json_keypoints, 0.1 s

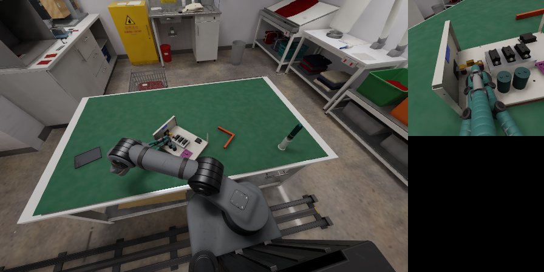R 564 283 60, 66 -68 -33, -51 -72 47, 9. Base. Camera 12 153 773, 58 -13 -80, -22 -98 0
{"arm": {"points": [485.1, 364.2, 99.3, 571.3, 293.2, 53.1, 556.6, 272.3, 66.8]}, "base": [0.0, 0.0, 0.000]}

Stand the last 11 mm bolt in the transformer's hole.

{"arm": {"points": [485.1, 364.2, 99.2, 570.6, 292.2, 53.7, 557.3, 273.3, 66.1]}, "base": [0.0, 0.1, 0.000]}
